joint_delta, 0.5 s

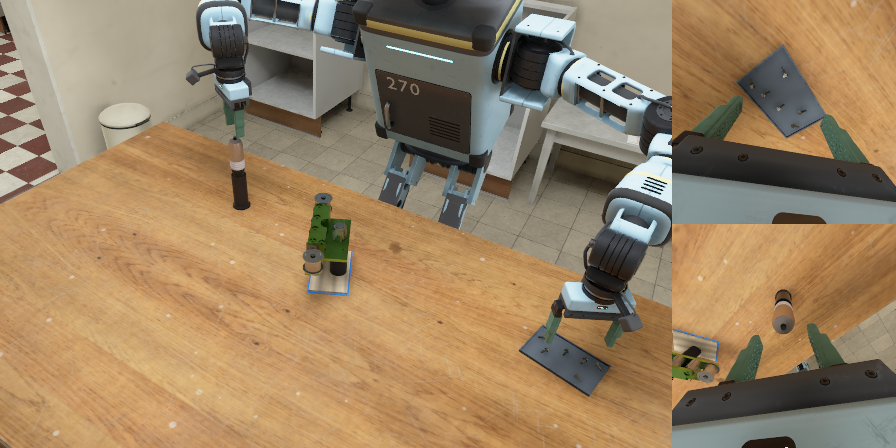R joints 135 65 -108 114 -82 88 -103, 443 -338 238, 0 -1 -100, -49 -87 1, 59. L joints 115 67 -113 76 -85 69 37, 501 538 80, 0 0 -100, 48 -88 0, 103. Torso joints 431. Base. Camera 1325 487 861, -68 -41 -61, -53 85 3

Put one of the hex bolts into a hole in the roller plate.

L480491518479501499241447
